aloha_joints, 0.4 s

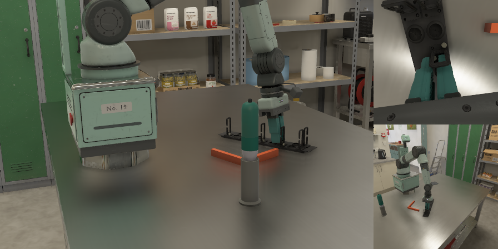R joints 2 57 -1 107 -37 13 -90, 468 -86 25, 8 -15 -99, -84 -54 1, 11. Camera -203 -1332 449, 29 92 -26, 95 -31 -3
[0.041, 0.996, -0.012, 1.873, -0.642, 0.226, -1.565, 0.12]

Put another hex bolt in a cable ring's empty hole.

[0.042, 0.986, -0.007, 1.878, -0.641, 0.232, -1.566, 0.12]
